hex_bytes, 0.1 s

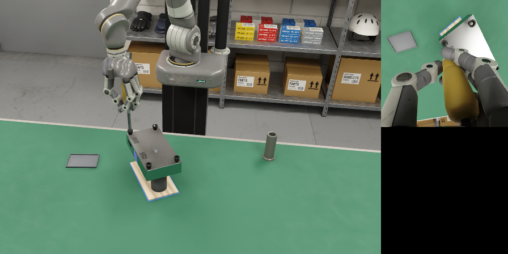R -205 754 1243, 8 100 -5, 95 -9 -29, 19, tips 0 -12 175, 30 2 174, 0 30 180, -30 1 173. Base. Camera 1031, 2 56 83, 100 -3 0

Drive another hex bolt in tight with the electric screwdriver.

800800800800800800F91800800800800800800800800800800800800800800800
